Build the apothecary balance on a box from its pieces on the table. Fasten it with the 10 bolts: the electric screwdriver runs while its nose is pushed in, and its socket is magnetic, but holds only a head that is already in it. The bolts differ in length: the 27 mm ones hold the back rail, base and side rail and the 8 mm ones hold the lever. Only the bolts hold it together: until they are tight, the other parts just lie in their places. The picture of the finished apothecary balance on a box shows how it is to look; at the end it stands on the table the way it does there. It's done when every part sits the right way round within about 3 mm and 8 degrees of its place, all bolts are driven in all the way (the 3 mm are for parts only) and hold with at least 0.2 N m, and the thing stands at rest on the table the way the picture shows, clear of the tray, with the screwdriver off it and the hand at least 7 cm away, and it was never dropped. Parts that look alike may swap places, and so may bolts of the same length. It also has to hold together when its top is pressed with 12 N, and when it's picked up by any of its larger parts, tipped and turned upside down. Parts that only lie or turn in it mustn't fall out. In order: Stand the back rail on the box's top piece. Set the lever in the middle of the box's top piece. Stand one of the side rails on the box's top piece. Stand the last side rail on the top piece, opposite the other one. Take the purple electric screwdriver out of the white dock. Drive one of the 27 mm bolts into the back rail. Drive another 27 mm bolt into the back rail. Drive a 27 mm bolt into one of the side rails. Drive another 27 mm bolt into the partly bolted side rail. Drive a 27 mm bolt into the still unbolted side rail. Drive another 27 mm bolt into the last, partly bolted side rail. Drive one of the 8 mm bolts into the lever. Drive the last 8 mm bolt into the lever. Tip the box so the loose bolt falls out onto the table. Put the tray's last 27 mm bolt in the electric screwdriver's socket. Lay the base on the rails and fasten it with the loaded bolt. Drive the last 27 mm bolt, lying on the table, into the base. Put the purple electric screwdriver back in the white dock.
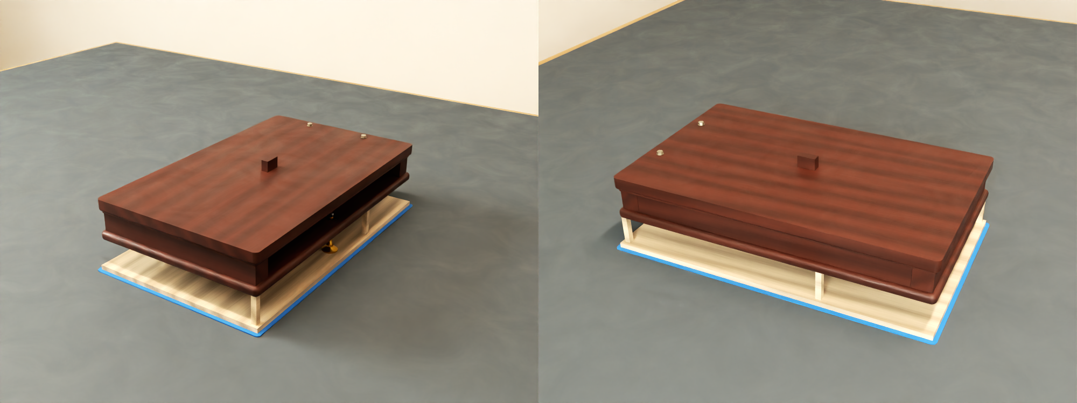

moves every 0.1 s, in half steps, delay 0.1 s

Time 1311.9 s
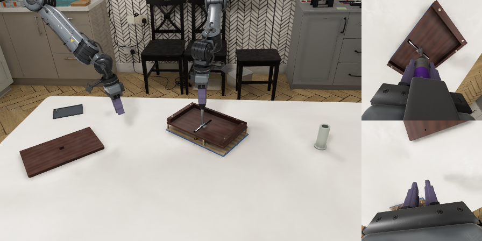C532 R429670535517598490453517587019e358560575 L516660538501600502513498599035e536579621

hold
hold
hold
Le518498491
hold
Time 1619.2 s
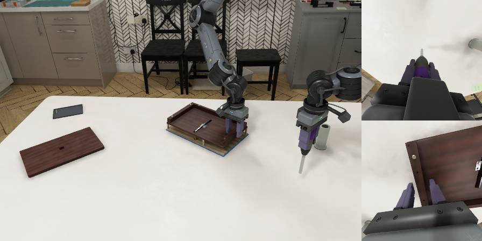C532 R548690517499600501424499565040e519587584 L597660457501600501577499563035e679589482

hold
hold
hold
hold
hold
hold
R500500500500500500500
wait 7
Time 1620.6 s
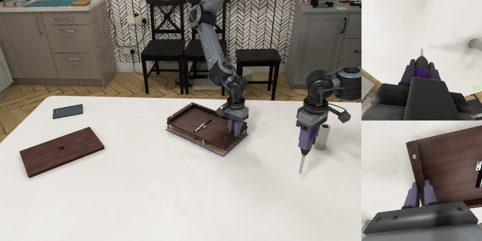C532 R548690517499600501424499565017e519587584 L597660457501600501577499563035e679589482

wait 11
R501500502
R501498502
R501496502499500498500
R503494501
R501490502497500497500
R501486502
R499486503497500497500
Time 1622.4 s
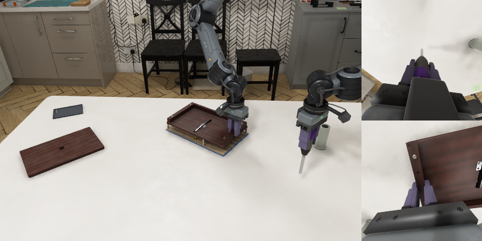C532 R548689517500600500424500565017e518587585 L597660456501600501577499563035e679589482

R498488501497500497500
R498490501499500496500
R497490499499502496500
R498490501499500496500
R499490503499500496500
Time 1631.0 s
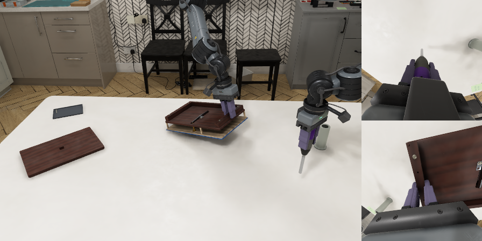C532 R544670521520596483427526563017e509573601 L597660457501600501577499563035e679589482

R491482505496500495500
R491482505496500495500
R492482507496498495500
R494482507496498495500
R494484507497500497500
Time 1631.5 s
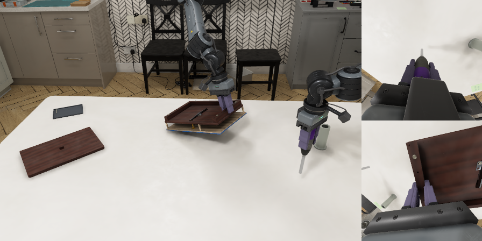C532 R542665522525594479428533561017e507569605 L597660457501600501577499563035e679589482

R493484505496500495500
R491482505496500495500
R492482507496500495500
R492484507496500495500
R492486507497500497500
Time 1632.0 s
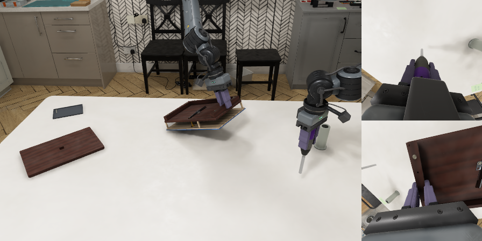C532 R540661524530592475430539560017e506564609 L597660457501600501577499563035e679589482

R492486507497500497500
R490484508496500495500
R490482508496500495500
R490484506496500495500
R491486505497500497500
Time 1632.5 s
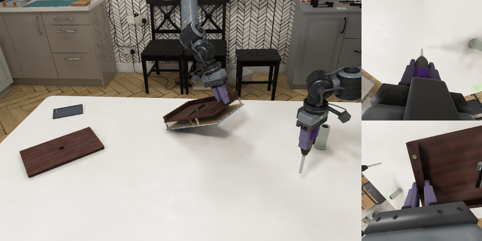C532 R538657526535589471432545558017e505559612 L597660457501600501577499563035e679589482

R493490505497500497500
R493490505497500497500
R495492504
R497496503
hold
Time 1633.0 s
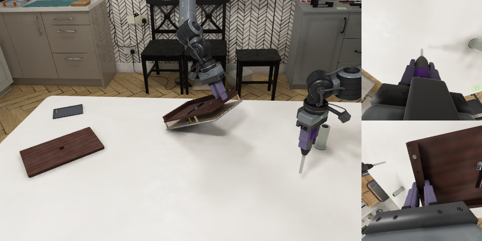C532 R536654527538587468434549557017e505556614 L597660457501600501577499563035e679589482

hold
hold
hold
hold
hold
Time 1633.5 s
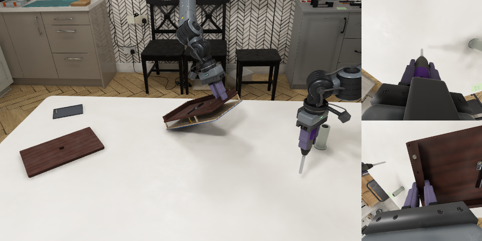C532 R536654527537587468434549557017e505556614 L597660456501600501577499563035e679589482

hold
hold
hold
hold
hold
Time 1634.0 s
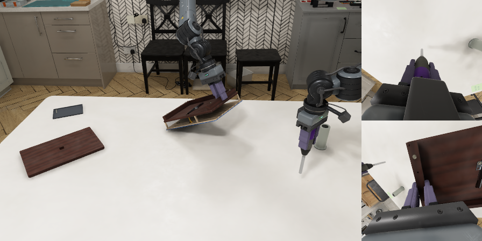C532 R536654527537587468434549557017e505556615 L597660457501600501577499563035e679589482

hold
hold
hold
hold
hold
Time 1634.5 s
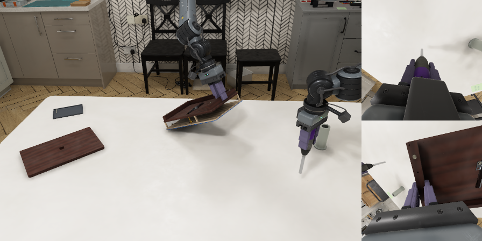C532 R536654527537587468434549557017e505556614 L597660457501600501577499563035e679589482

hold
hold
hold
hold
hold
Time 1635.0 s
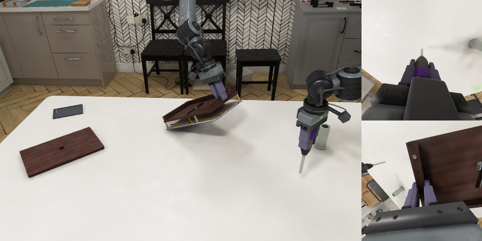C532 R536654527537587468434549557017e505556615 L597660457501600501577499563035e679589482

hold
hold
hold
hold
hold
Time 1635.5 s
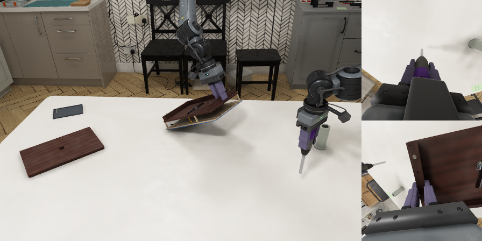C532 R536654527537587468434549557017e505556615 L597660457501600501577499563035e679589482

hold
hold
hold
hold
hold
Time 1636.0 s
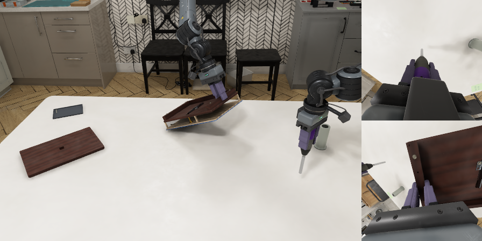C532 R536654527537587468434549557017e505556615 L597660457501600501577499563035e679589482

hold
hold
hold
hold
hold
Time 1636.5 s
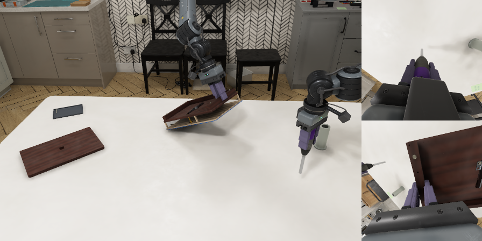C532 R536654527537587468434549557017e505556615 L597660457501600501577499563035e679589482

hold
hold
hold
hold
hold
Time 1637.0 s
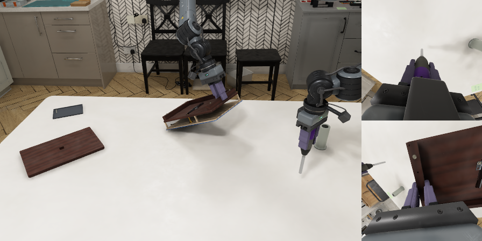C532 R536654527537587468434549557017e505556615 L597660457501600501577499563035e679589482

hold
hold
hold
hold
hold
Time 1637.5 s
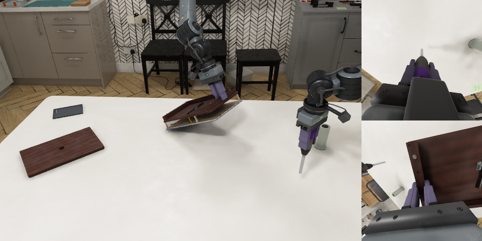C532 R536654527537587468434549557017e505556614 L597660457501600501577499563035e679589482

hold
hold
hold
hold
hold
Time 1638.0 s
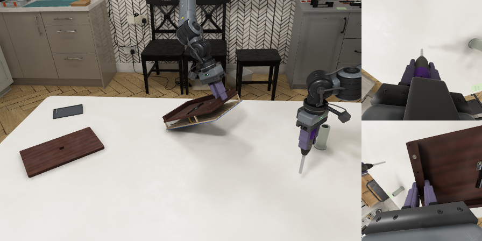C532 R536654527537587468434549557017e505556615 L597660457501600501577499563035e679589482

hold
hold
hold
hold
hold
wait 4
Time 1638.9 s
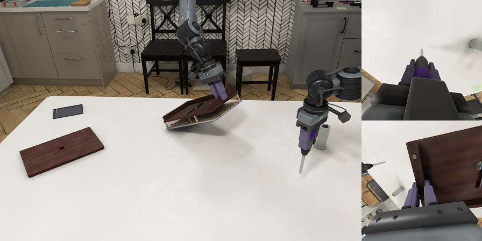C532 R536654527537587468434549557017e505556614 L597660457501600501577499563035e679589482

hold
hold
hold
hold
hold
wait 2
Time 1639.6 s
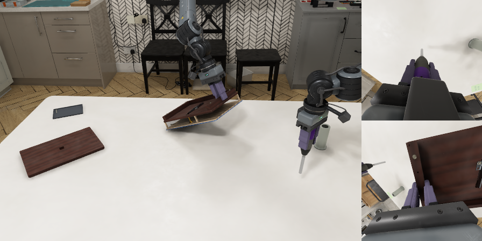C532 R536654527537587468434549557017e505556614 L597660457501600501577499563035e679589482

hold
hold
hold
hold
hold
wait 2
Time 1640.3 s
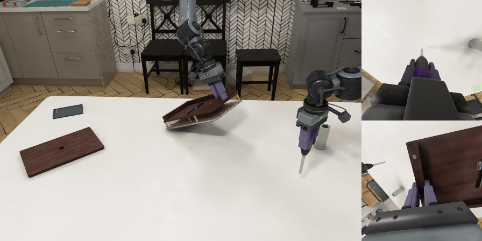C532 R536654527537587468434549557017e505556614 L597660457501600501577499563035e679589482

hold
hold
hold
hold
hold
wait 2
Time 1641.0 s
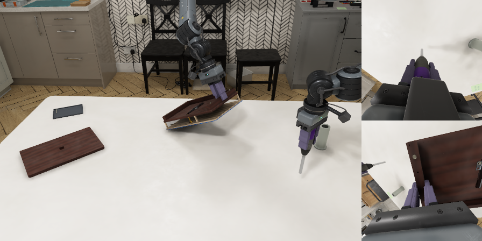C532 R536654527537587468434549557017e505556614 L597660457501600501577499563035e679589482

hold
hold
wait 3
R500498500
R503498497
R505496496
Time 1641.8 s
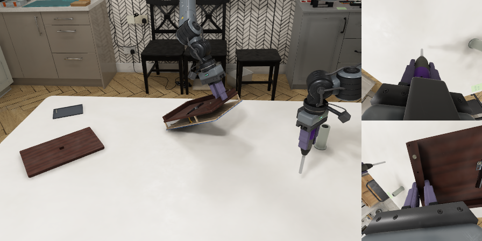C532 R536654527537587469433549556017e505556614 L597660457501600501577499563035e679589482

R506496493
R506496493
R506496493
R506496493
R506498493
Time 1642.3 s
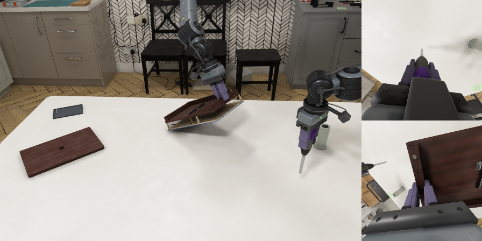C532 R538654526537587468434549557017e505557614 L597660457501600501577499563035e679589482

R508498493
R508498493
R508496493
R506496493
R507496495
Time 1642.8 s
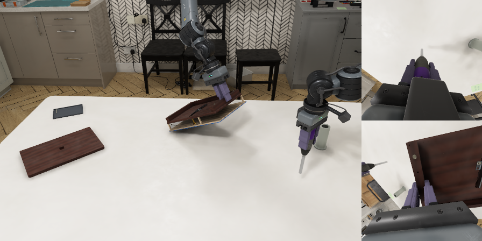C532 R540654524537587468434549557017e505559613 L597660457501600501577499563035e679589482

R505498496
hold
R499500498
R499498498
hold
hold
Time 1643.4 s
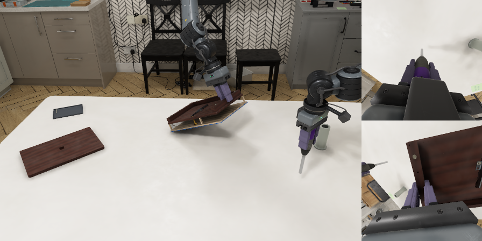C532 R541654523537587468434549557017e505560612 L597660457501600501577499563035e679589482

hold
hold
hold
hold
hold
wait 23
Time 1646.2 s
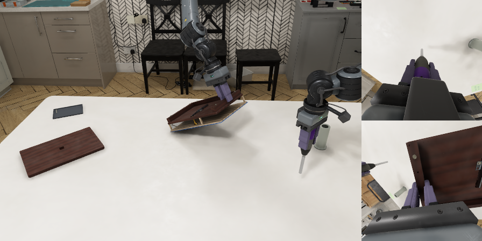C532 R541654523537587468434549557017e505560612 L597660457501600501577499563035e679589482

hold
hold
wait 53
R500498500
R501498497
R509498495
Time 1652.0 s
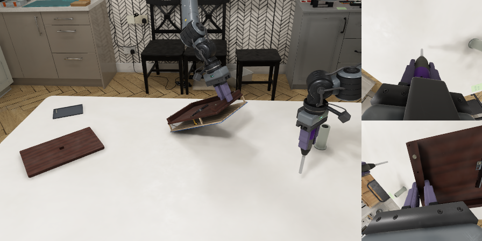C532 R541654523537587468434549556017e505560612 L597660457501600501577499563035e679589482

R515498490
R518498485
R521500481
R522504481501500502500
R526506479501500502500
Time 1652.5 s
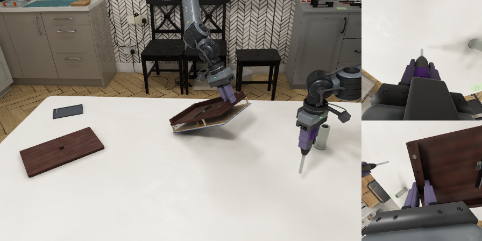C532 R545654520537587468433548557017e506563610 L597660457501600501577499563035e679589482

R525510477503500503500
R525516477504500505500
R527520476505500507500
R532520477507500506500
R529522476507500508500
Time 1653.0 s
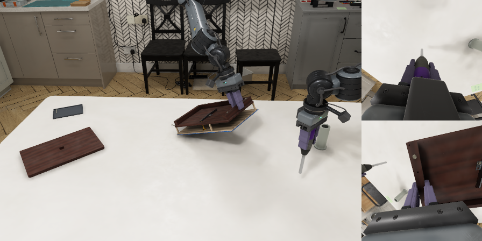C532 R552658514532591473431542559017e509571603 L597660457501600501577499563035e679589482

R525526477507500508500
R522526479507500508500
R521528481507500508500
R518528485508500510500
R515528488508500510500
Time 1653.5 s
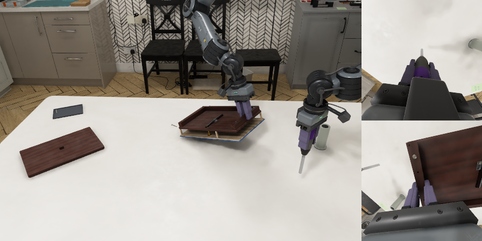C532 R558666508524595480428531562017e513581592 L597660457501600501577499563035e679589482

R513528489508500510500
R511528489507500508500
R511528489507500508500
R511526489507500508500
R509526490507500508500
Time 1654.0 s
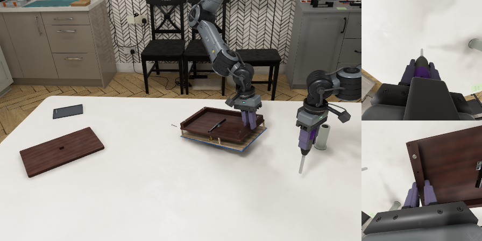C532 R562675505514598488425519564017e518587583 L597660457501600501577499563035e679589482

R508526493505500509500
R507522495505500507500
R504518494505500507500
R505518496504500505500
R503516497504500505500
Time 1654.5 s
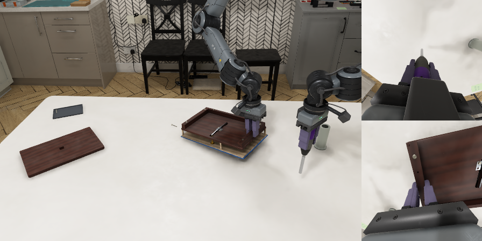C532 R564682503507600494424509565017e523591576 L597660457501600501577499563035e679589482

R501512497503500503500
R501510497501500504500
R501508497501500504500
R502506499
R502506499501500502500
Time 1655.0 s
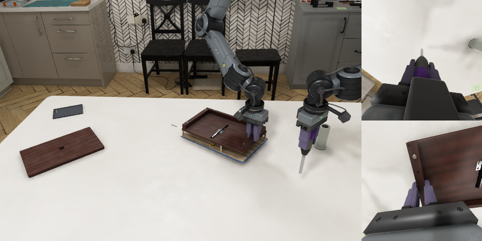C532 R565686503503600498424504565017e525593572 L597660457501600501577499563035e679589482

R502506499503500501500
R500506500501500502500
R500504500501500502500
R500504500
R499504498501500502500
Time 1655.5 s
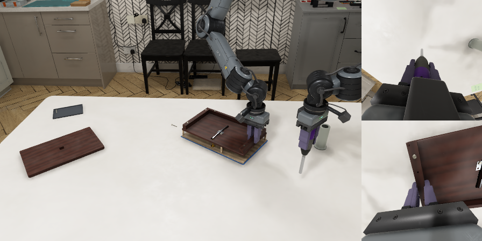C532 R565689503501600499424501565017e526593570 L597660457501600501577499563035e679589482

R500504500
R500502500501500502500
hold
R500500500
hold
R500502500
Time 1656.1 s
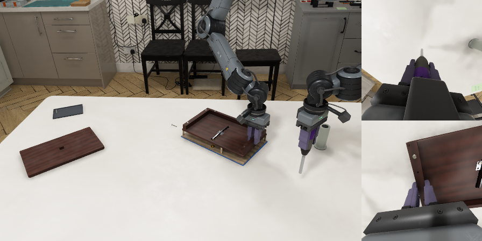C532 R565690503499600500424499565017e527594569 L597660457501600501577499563035e679589482

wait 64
R500500500
hold
hold
hold
hold
hold
hold
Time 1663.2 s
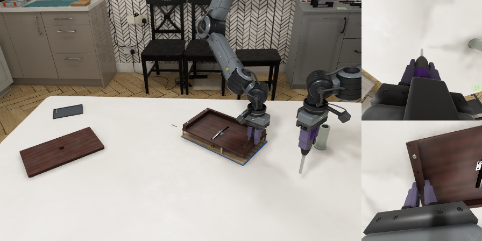C532 R565690503499600500424499565017e527594569 L597660457501600501577499563035e679589482

hold
hold
hold
hold
hold
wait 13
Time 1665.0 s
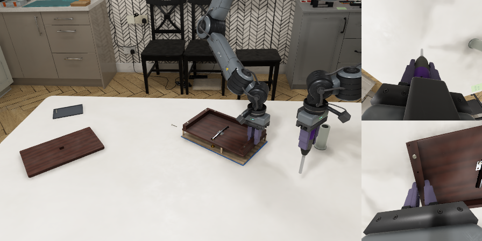C532 R565690503499600500424499565017e527594569 L597660457501600501577499563035e679589482

hold
hold
hold
hold
hold
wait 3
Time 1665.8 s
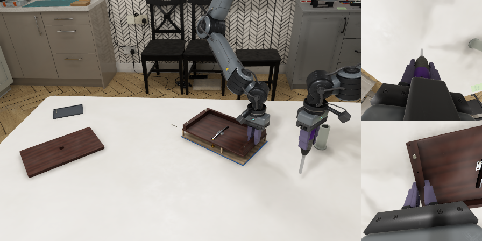C532 R565690503499600500424499565017e527594569 L597660457501600501577499563035e679589482

hold
hold
hold
hold
hold
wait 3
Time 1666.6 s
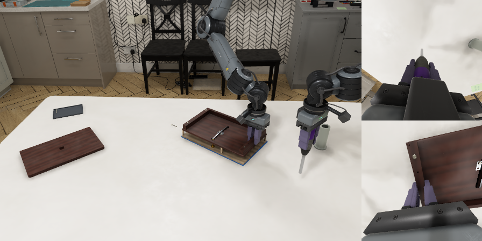C532 R565690503499600500424499565017e527594569 L597660457501600501577499563035e679589482

hold
hold
hold
hold
hold
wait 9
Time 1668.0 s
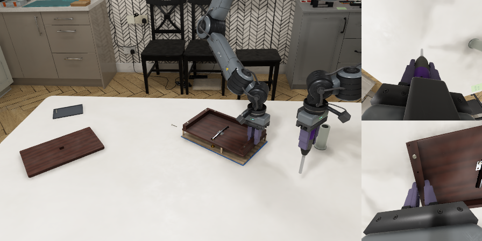C532 R565690503499600500424499565017e527594569 L597660457501600501577499563035e679589482

hold
hold
hold
hold
hold
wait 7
